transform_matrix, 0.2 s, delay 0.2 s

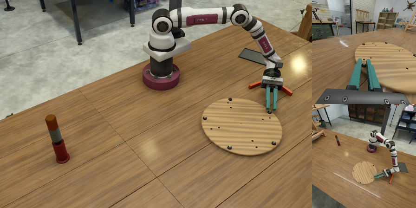R 445 214 36, 62 -72 -30, -76 -65 0, 14. Camera 895 -709 867, -59 45 -67, 60 80 1
matrix: 0.197 -0.759 0.620 0.445 -0.228 -0.651 -0.724 0.214 0.953 0.001 -0.301 0.036; gripper: 0.014

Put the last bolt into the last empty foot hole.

matrix: 0.334 -0.646 0.686 0.424 -0.281 -0.763 -0.582 0.257 0.900 0.001 -0.436 0.062
